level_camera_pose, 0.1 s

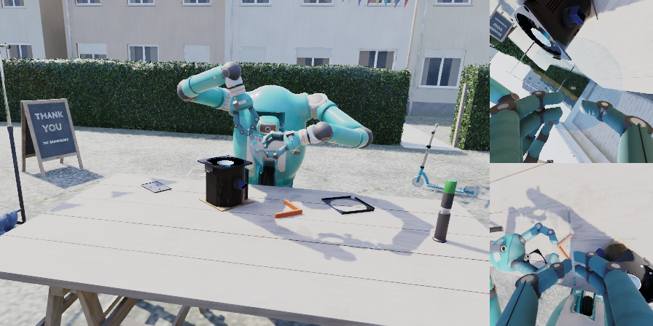R 26 223 1304, 32 95 -4, -93 33 17, 0, tips 0 -5 142, 12 9 145, -12 10 145. L 81 288 1296, -93 34 16, 4 51 -86, 22, tips 0 20 130, 12 -19 130, -12 -19 131. Base. Camera 587, 1 26 97, 100 -3 0
R506556576532595496407533517000t500500500i500500500m500500500 L520572574407534516504551414022t500500500i500500500m500500500 B500500500

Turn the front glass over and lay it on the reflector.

R506556576532594496407533517000t500515491i500485493m500488494 L518574575407533514505551414022
